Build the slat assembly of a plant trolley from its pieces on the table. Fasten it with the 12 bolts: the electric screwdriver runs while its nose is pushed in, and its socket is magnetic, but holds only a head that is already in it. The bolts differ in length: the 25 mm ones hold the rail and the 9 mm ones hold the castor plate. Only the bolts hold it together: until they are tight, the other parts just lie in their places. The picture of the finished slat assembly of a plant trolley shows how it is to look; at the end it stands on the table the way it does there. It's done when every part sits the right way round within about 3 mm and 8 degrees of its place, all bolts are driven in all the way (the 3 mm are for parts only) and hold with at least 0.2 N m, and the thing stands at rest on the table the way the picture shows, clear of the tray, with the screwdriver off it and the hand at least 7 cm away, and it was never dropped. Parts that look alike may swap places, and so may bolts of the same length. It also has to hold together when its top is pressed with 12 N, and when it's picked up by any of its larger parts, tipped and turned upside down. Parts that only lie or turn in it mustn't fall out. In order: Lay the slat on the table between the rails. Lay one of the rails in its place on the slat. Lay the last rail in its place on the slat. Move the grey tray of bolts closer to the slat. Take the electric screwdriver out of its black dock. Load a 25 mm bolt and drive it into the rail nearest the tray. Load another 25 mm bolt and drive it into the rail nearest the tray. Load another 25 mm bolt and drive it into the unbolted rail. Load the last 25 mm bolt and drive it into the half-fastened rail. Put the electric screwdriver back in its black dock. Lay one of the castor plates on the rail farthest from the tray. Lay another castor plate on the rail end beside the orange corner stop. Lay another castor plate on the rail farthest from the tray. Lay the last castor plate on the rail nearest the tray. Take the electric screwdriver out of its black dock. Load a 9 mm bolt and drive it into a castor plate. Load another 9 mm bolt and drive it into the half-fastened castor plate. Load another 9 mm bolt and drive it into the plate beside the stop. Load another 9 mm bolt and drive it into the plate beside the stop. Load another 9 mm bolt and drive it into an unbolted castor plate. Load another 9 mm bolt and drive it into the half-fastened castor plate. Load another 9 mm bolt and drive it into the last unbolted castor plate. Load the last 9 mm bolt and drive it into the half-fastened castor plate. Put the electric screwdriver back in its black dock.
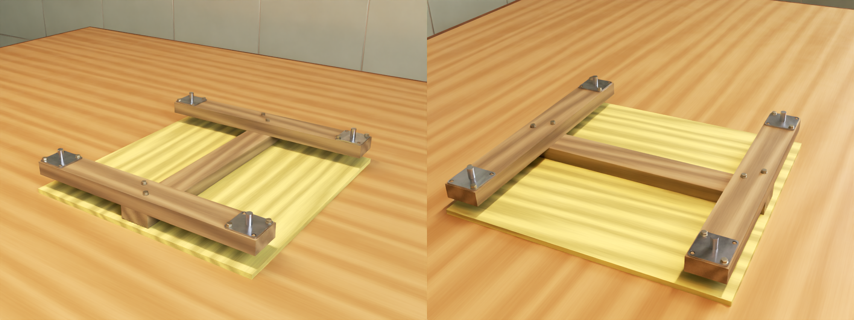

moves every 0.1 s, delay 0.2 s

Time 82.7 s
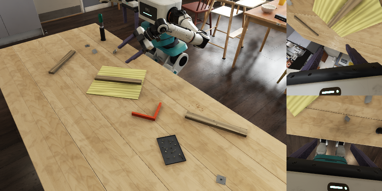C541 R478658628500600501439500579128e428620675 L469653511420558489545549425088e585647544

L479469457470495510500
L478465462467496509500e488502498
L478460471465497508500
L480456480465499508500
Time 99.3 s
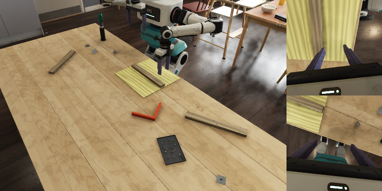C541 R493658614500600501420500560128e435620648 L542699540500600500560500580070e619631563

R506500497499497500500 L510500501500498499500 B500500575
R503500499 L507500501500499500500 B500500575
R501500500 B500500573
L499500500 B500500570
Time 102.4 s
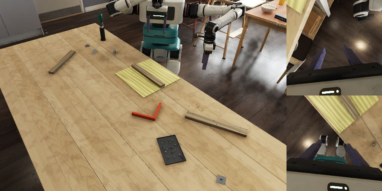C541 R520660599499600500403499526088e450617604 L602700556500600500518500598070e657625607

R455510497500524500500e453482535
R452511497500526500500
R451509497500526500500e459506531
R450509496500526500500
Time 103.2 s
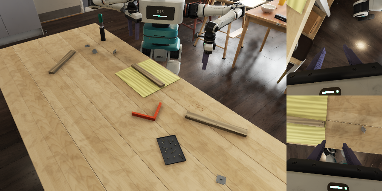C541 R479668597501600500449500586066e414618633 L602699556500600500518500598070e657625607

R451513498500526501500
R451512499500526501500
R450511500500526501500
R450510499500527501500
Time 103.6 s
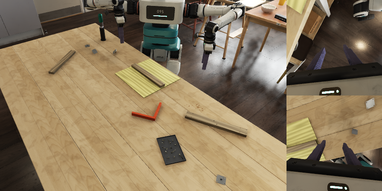C541 R456674597501600501487500599066e405625648 L602699556500600500518500598070e657625607

R450510497500527501500
R451510496500526501500
R453510497500526501500
R453511498500526501500
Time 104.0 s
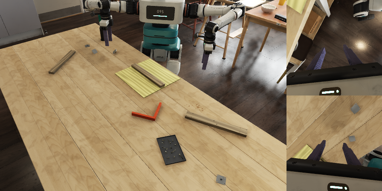C541 R434678596501600501528499596066e401631660 L602699556500600500518500598070e657625607

R453513498499526501500
R451513496499526501500
R449511495500526501500e499501507
R449509496500527500500
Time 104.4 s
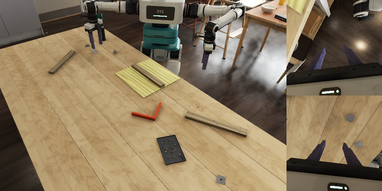C541 R413684595501600500564499577066e399635667 L602699556500600500518500598070e657625607

R450509497500527501500
R450509498500526501500
R450508498499526501500
R452508498499526501500
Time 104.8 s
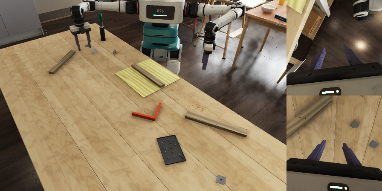C541 R390688594501600501590498544066e399635667 L602700556500600500518500598070e657625607

R455510497500526501500
R456513496500526501500
R457516496499525502500
R462517496499521502500
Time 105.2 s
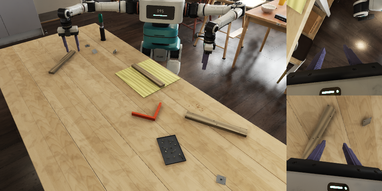C541 R372692594502600501600498510066e400635663 L602699556500600500518500598070e657625607

R470516497500517501500
R481513497500511501500
R491510497499505501500
R498505498
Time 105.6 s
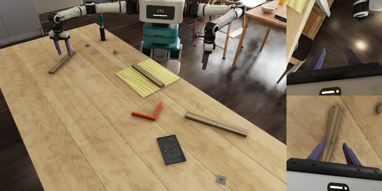C541 R356700594501600501598499478066e402637652 L602699556500600500518500598070e657625607

R500501499500500501500
hold
hold
hold
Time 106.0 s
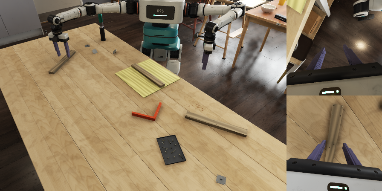C541 R355701593500600500597500477066e402637652 L602699556500600500518500598070e657625607

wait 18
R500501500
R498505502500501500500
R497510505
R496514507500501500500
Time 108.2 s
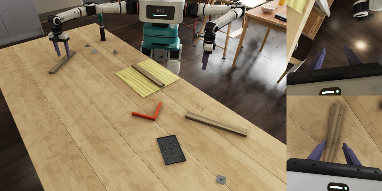C541 R355701593500600500597500477066e402637652 L602699556500600500518500598070e657625607

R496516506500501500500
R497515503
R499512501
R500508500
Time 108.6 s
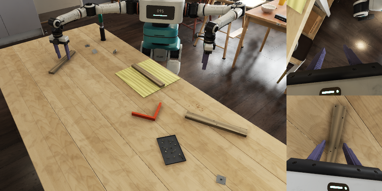C541 R353709596500600500597500475066e401640654 L602699556500600500518500598070e657625607

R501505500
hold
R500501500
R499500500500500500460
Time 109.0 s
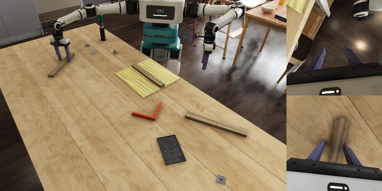C541 R354711596500600500597500475067e401640654 L602699556500600500518500598070e657625607

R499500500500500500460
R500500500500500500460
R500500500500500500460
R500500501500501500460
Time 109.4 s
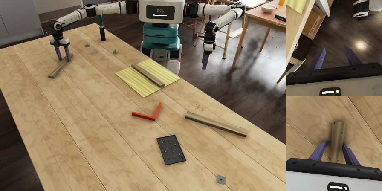C541 R354711596500600500597500475043e401640653 L602699556500600500518500598070e657625607

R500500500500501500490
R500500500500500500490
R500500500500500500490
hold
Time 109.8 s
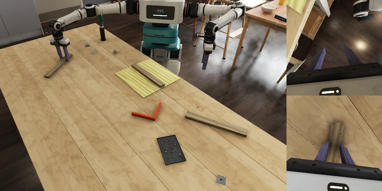C541 R354711596500600500597500475040e401640654 L602699556500600500518500598070e657625607

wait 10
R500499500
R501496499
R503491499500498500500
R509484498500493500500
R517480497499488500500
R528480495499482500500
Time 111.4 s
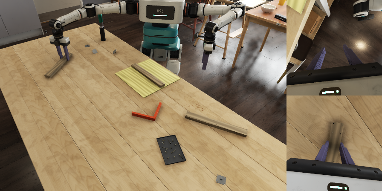C541 R355708596500600500597500477040e401640654 L602699556500600500518500598070e657625607

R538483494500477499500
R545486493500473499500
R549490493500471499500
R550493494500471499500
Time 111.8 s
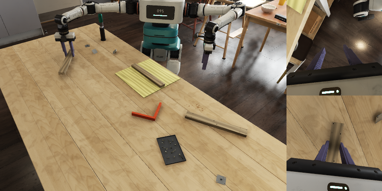C541 R371700593500600500599500514040e400638662 L602699556500600500518500598070e657625607

R550495493500471499500e500496502
R551497492500471499500 Le500503500
R552499491500470499500e501497494
R551499492500470499500
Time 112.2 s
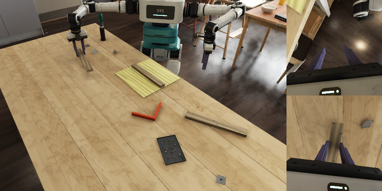C541 R393697589500600500583501556040e399637664 L602699556500600500518500598070e657625607

R550498492500471499500
R550500491500471499500
R550499490500471499500
R551497492500471499500e506494479
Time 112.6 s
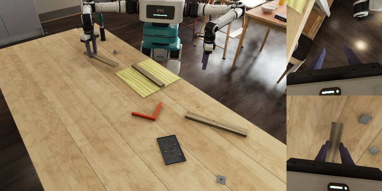C541 R413697586499600500554500584040e400636661 L602700556500600500518500598070e657624607

R551496493500471499500
R551496492500471499500
R552498493500471499500
R552500493500471499500
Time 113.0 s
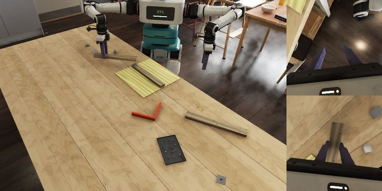C541 R435696582500600500512500599040e402634651 L602699556500600500518500598070e657626607

R551501493500471499500
R550502493500472499500e518495468
R546503493500474499500
R538504495500478499500
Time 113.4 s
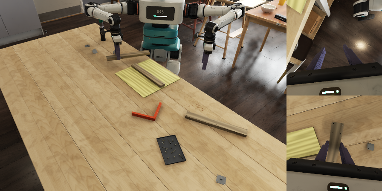C541 R458696579500600500467500594040e408633637 L602699556500600500518500598070e657626607

R527505496500483499500
R516504497499490499500
R508503498499495499500
hold
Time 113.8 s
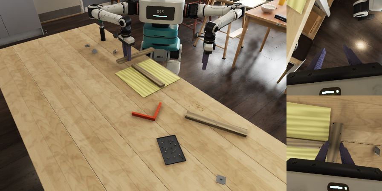C541 R473698576500600500440500580040e416632626 L602700556500600500518500598070e657626607

R501500500
R500500500501500500500
hold
hold
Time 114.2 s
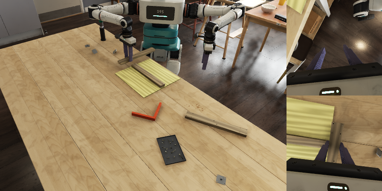C541 R475699576501600500437501578040e416633625 L602699556500600500518500598070e657626607

hold
hold
R500499500
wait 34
R501500499
R504500495
R507501491
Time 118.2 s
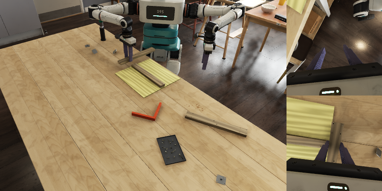C541 R475699576500600500437500578040e417633624 L602699556500600500518500598070e657626607

R509503487500501500500
R510505485
R510506485
R508507488
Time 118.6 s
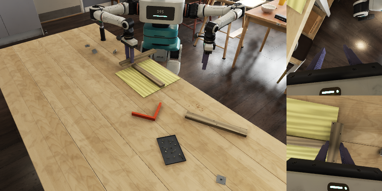C541 R478700570500600500438500578040e421633619 L602699556500600500518500598070e657626607

R505508492
R503507495499501500500
R502506497
R501505499
